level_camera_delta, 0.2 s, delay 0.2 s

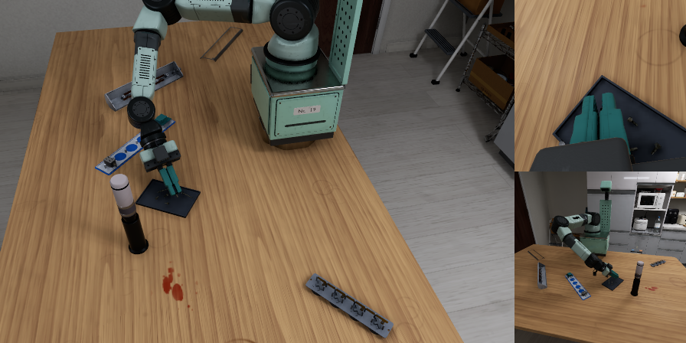R -204 812 762, 42 61 -67, -88 8 -47, 6. Camera 859, 1 70 72, 100 -2 0

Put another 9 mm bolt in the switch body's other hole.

R471493510514526485494
